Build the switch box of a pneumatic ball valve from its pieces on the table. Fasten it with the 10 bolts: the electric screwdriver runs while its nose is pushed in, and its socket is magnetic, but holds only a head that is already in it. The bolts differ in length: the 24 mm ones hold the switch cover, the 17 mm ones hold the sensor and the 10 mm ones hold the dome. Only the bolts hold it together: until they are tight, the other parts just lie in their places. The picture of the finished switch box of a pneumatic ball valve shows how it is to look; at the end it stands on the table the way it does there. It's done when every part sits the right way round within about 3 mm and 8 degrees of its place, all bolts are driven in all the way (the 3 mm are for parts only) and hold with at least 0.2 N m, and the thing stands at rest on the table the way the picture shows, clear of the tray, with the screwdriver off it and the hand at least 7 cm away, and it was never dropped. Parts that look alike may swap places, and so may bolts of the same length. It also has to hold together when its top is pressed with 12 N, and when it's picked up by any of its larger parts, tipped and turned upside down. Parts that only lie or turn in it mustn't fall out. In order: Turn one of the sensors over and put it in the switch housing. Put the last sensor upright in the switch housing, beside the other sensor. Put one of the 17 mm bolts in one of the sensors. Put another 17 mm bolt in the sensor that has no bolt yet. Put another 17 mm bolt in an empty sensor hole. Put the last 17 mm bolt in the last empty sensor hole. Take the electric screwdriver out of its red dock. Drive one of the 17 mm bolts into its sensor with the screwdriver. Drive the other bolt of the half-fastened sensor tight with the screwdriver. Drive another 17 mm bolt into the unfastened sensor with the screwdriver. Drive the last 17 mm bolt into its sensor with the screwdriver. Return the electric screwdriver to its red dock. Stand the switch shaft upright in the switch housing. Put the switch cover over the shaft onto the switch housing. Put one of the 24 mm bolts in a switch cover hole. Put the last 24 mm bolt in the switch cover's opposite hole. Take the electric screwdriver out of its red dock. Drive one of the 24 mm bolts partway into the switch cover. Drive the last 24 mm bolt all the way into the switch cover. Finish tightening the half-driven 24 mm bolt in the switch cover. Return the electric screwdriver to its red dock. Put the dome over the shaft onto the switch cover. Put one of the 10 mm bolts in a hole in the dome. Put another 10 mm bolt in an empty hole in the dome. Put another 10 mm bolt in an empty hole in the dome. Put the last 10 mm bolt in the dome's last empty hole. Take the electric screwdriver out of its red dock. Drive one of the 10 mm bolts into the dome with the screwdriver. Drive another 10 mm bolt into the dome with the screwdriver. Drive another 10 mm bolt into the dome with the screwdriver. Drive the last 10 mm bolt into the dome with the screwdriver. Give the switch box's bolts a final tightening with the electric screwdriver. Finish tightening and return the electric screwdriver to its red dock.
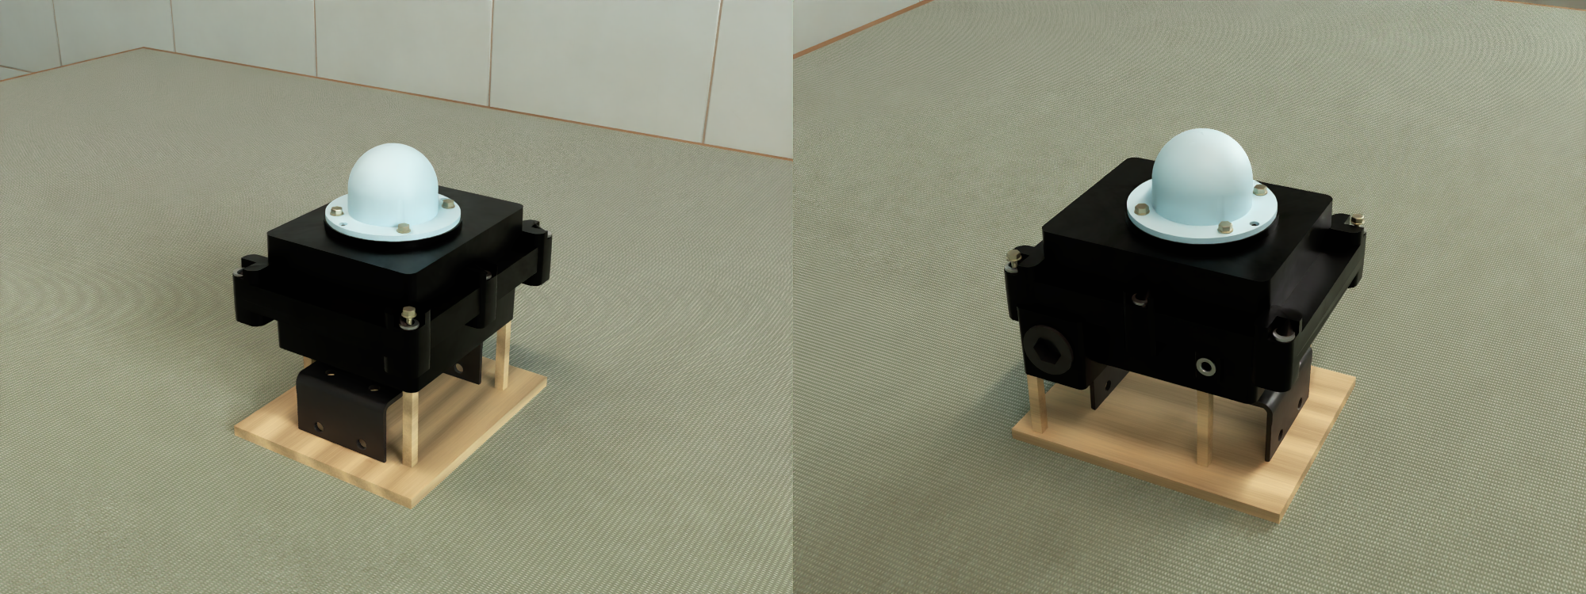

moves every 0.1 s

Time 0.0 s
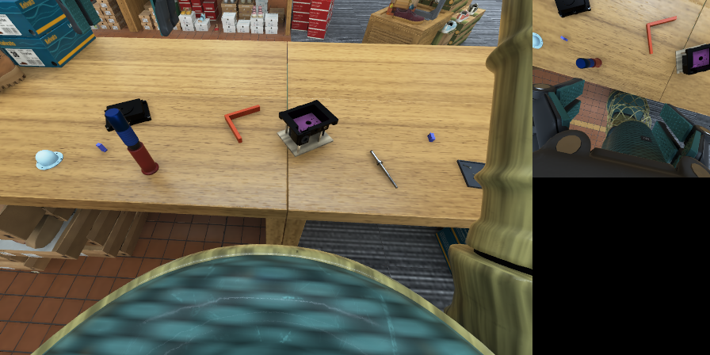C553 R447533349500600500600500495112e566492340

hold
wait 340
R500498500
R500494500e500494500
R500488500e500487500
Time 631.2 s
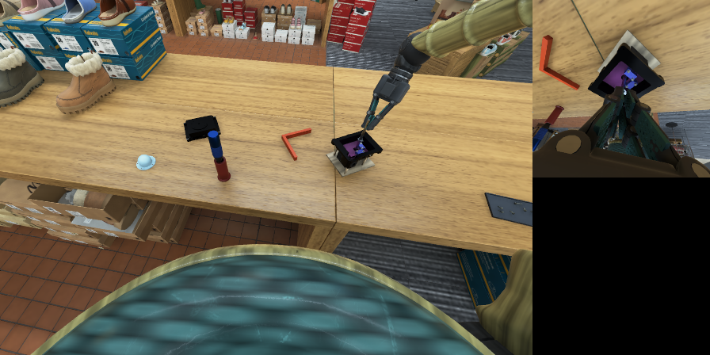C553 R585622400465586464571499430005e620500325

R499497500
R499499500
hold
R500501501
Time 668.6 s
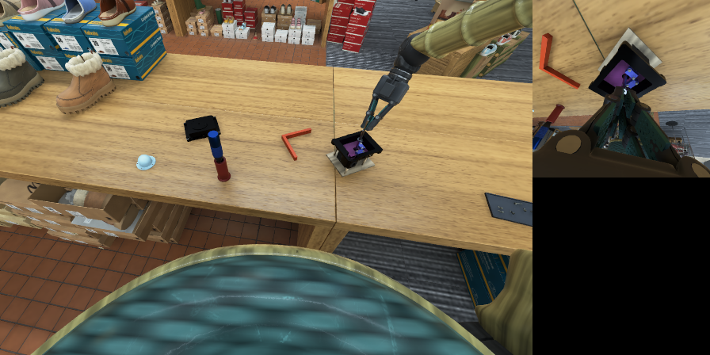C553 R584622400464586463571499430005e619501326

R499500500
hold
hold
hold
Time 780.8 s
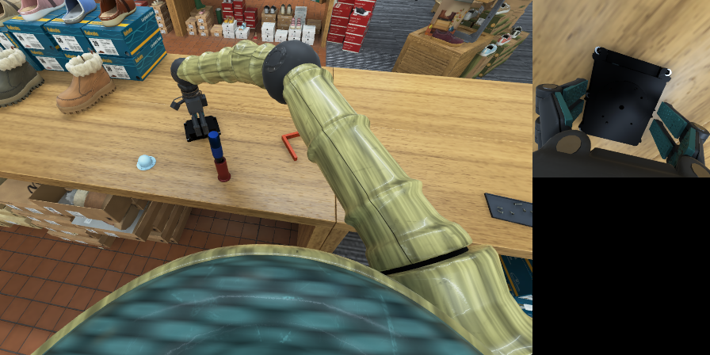C553 R429656438500600500468500595105e511557360

hold
hold
hold
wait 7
R500500500500500500464
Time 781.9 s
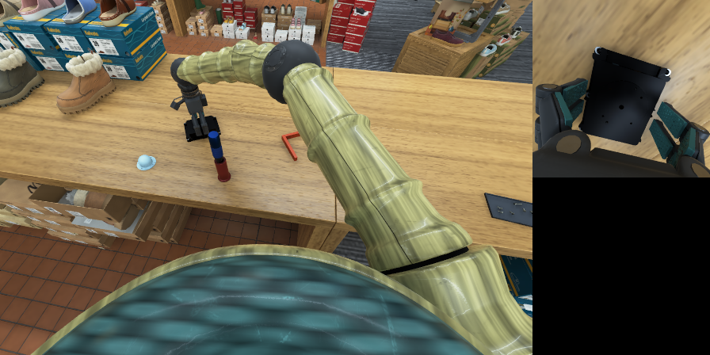C553 R429655438500600500468500595105e511557361

hold
hold
hold
R500499500
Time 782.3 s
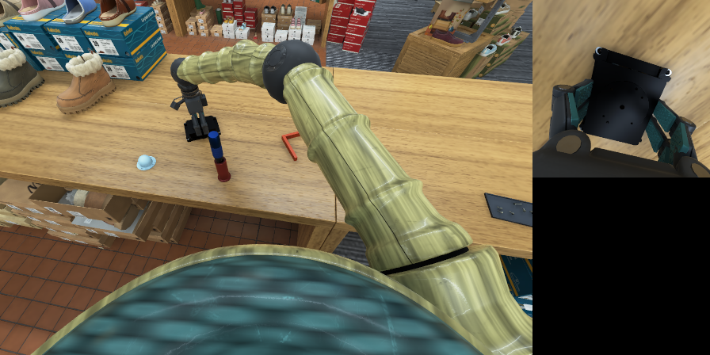C553 R429655438500600500468500595090e511557361

R500492500
R500483500
R501479500
R501482499
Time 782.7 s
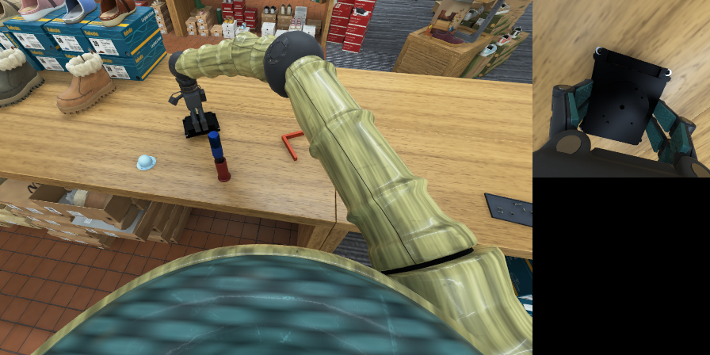C553 R429649438500600500468500595090e512553360

R500490500
hold
hold
hold
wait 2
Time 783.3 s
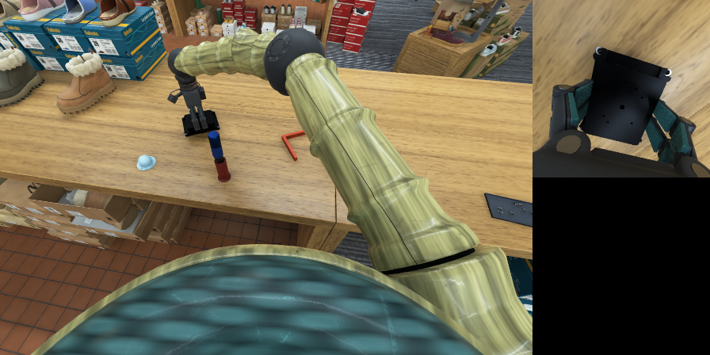C553 R429648438500600500468500595090e512552360

hold
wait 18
R502494499500503500500
R506485498500508500500e509489501
R512473497500514500500
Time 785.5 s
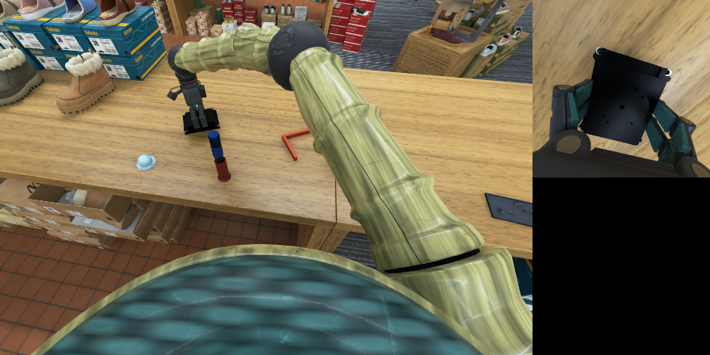C553 R431644438500600500476500597090e514549360

R516461495500519500500
R520453494500523500500
R521451492499525500500
R524452492499526500500e523457491
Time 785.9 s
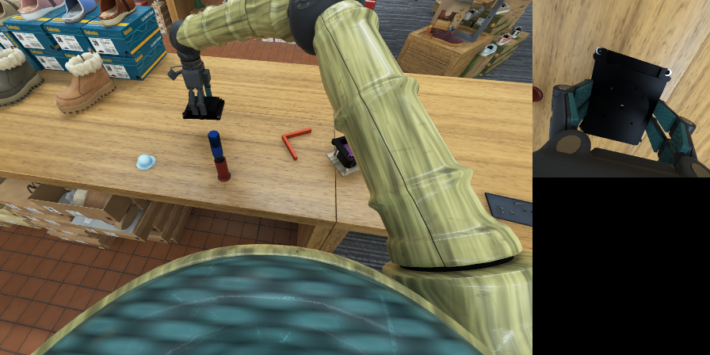C553 R439625435500600500510500599090e522531358

R527454492499527500500
R533459491499528500500
R540466490499529499500
R546475489500529499500e532461486
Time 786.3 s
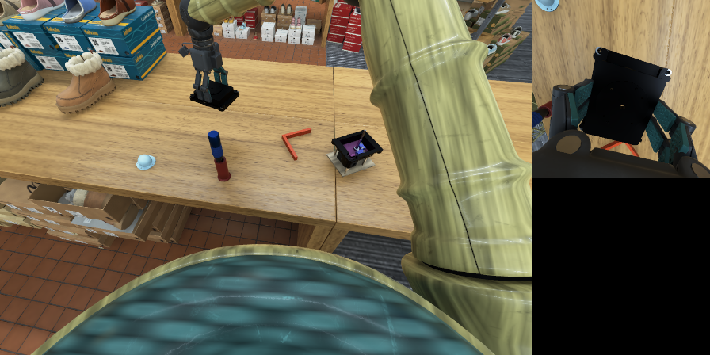C553 R454609431500600500551500586090e533512353

R549486488500528500500
R552493486499527500500
R551497485499526500500
R550498485499525499500
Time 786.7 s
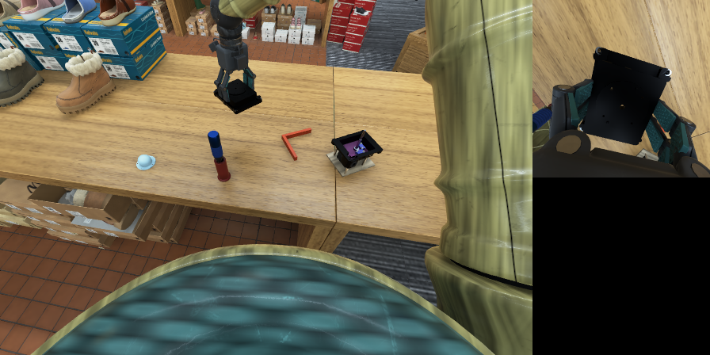C553 R476608425500600500581500559090e547498346

R551498485499525499500e528476484
R551498486499525500500
R551499486500525500500
R550498485500525499500
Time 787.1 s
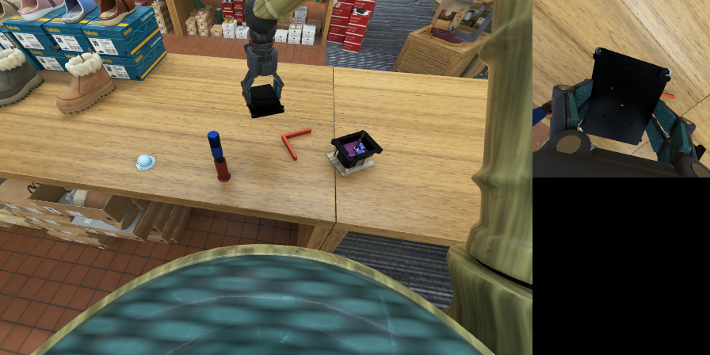C553 R498608419499600500597500525090e559488338

R550497484499525499500e520480480
R551497484499525500500
R552498484500525500500
R551497484500525499500e517482479
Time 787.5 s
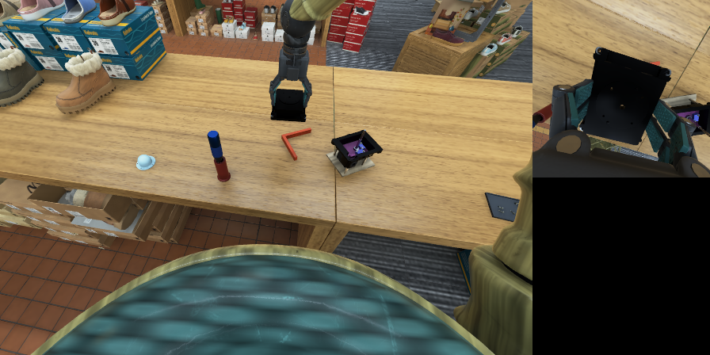C553 R520607412499600500599501486090e567479329

R549496484499525499500
R548497486499525499500
R549498487500525499500
R549498486500525499500
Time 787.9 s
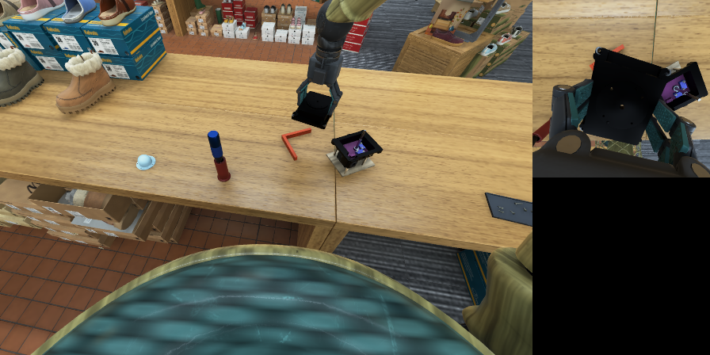C553 R541607406500600500587500450090e573472321

R550498485500525500500e514489484
R551500485500525500500
R551502485499525500500
R548505485499525499500e509495489
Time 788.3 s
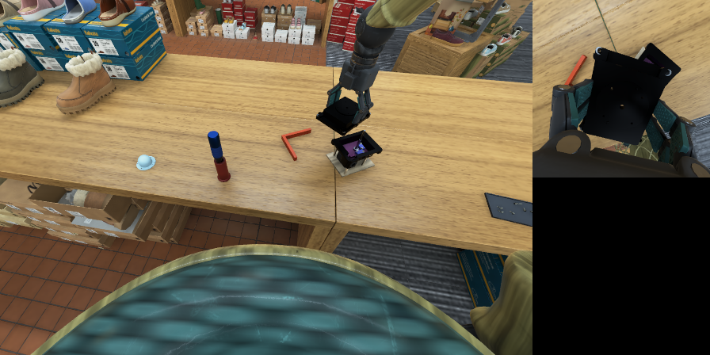C553 R563608400499600500562501421090e579469314

R547507485500525499500
R541514487500521499500
R529523491500514499500
R515527496500508499500
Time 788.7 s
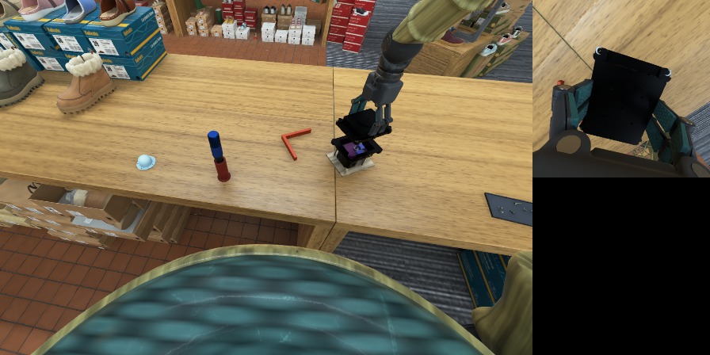C553 R578615395500600500539500408090e582469313

R505523498
R500513499
R499504499
hold
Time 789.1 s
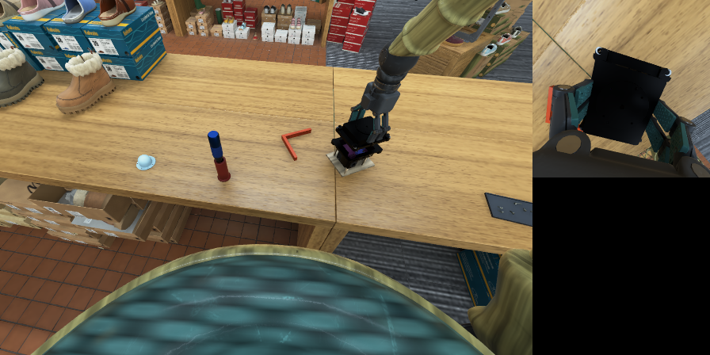C553 R580622395500600500537500407090e582472317

hold
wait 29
R499500499
R499501498
R499501498
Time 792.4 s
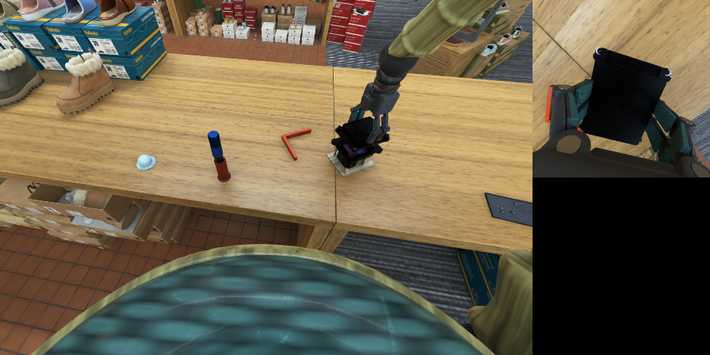C553 R579622394500600500537500407090e582472317

R499501499
hold
R500500501
R500501500
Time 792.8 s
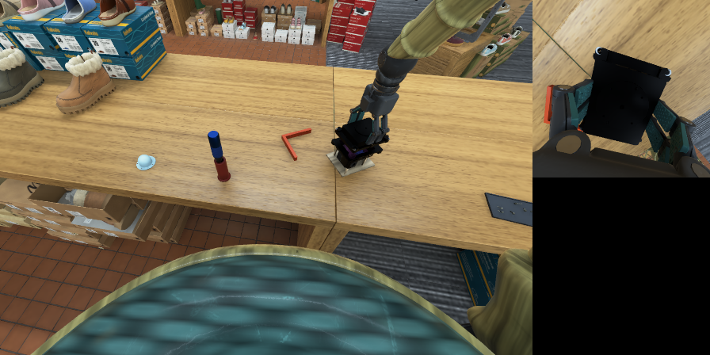C553 R579623394500600500537500407090e582472318

R500503500
R500504500
R499504500
R499504500
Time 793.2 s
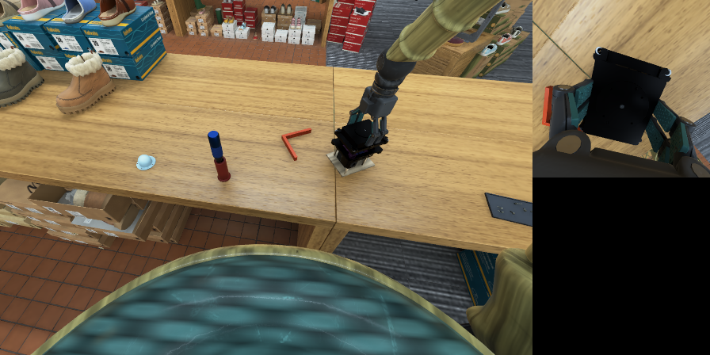C553 R579625394500600500537500407090e582473319

R499504500
R500504500
R500504499e505504503
R500504499
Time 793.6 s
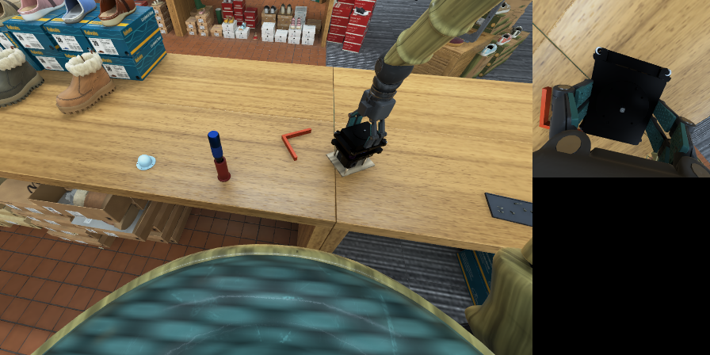C553 R579628395500600500537500407090e582475321

R500504499
R499504500
R499504500
R499504500
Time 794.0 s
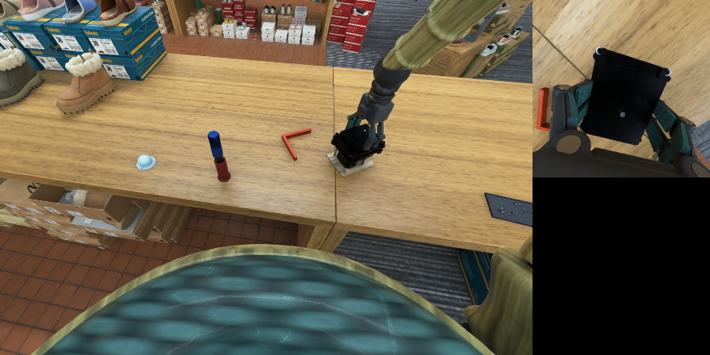C553 R579630395500600500537500407090e583476322

R499504500
R499503500
R500503499
R500502499
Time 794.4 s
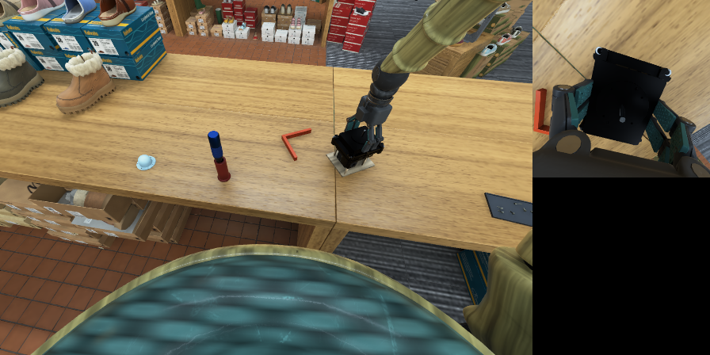C553 R579633394500600500537500407090e582478324

R500501500
R499500500
R499500500
R500498500
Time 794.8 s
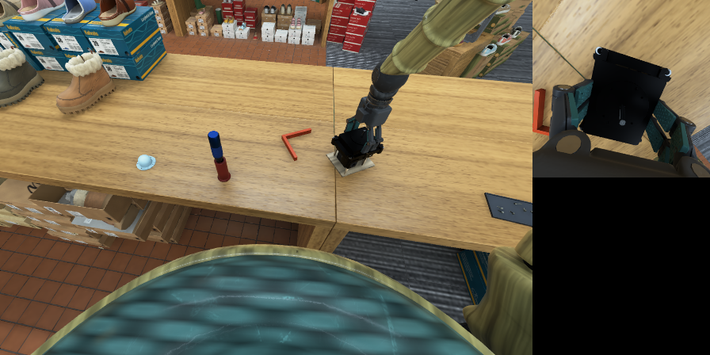C553 R579634395500600500537500407090e583478324

R500498500
hold
hold
hold
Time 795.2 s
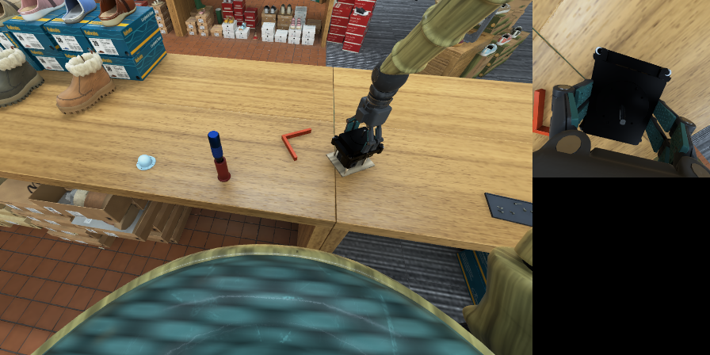C553 R579633395500600500537500407090e582478324

hold
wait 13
R499500499500500500514
hold
hold
